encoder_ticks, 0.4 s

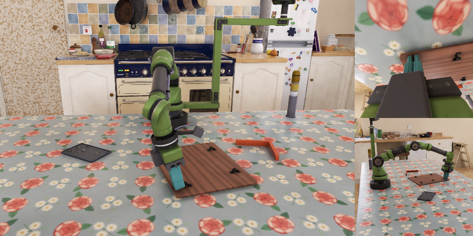R joints 8 64 3 49 -13 87 41, 571 -14 25, -6 25 -97, -98 -22 0, 6. Camera 1259 -83 433, -95 9 -31, 9 100 1
2137,2774,2077,2600,1900,3036,2518,6

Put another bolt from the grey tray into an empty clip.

2130,2770,2056,2613,1924,3028,2509,0
